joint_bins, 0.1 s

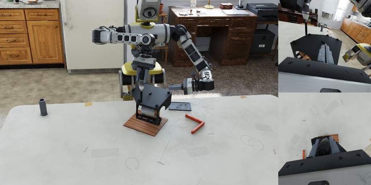R joints 108 22 -94 80 -94 95 -92, 546 -119 337, 28 -18 -94, -53 -85 0, 30. L joints 49 25 -37 67 -58 90 -80, 481 64 243, -29 -93 -20, -95 30 0, 2. Torso joints 422. Base. Camera 1886 -377 1037, -85 16 -49, 17 99 3

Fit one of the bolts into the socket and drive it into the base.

128 128 128 127 128 128 127 0 128 128 128 128 128 128 128 1 128 128 128 128
